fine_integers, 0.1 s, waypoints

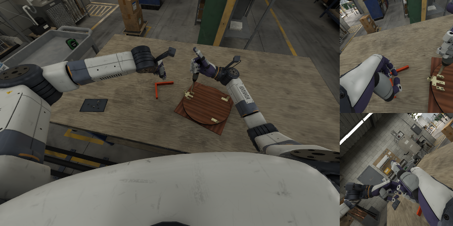R 566 -157 243, -29 95 10, 95 27 16, 0, tips 68 94 79, 22 37 68, 6 32 60, -11 29 58, -27 37 69. L 586 -44 178, 0 -35 -94, -100 0 0, 0, tips 18 -37 106, 18 -57 108, 7 -44 74, -10 -40 66, -22 -39 60. Base. Camera 116 -9 608, 49 -6 -87, -13 -99 0
56587,-15708,24253,-8344,-13450,-11524,0,6791,9378,7949,2152,3716,6792,555,3176,6011,-1137,2917,5757,-2730,3704,6879,58565,-4358,17753,20307,-20263,3636,0,1779,-3690,10635,1839,-5708,10814,654,-4366,7426,-1015,-4048,6614,-2178,-3863,5983,0,0,0

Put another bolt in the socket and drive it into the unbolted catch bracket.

56449,-15811,23696,-8333,-13520,-11538,0,6376,9602,7974,2169,3842,6372,562,3598,5713,-1194,3136,5292,-2750,3809,6611,58562,-4365,17757,20307,-20264,3642,0,1776,-3698,10635,1801,-5718,10811,649,-4365,7435,-1021,-4057,6653,-2158,-3862,5993,-21,-44,5
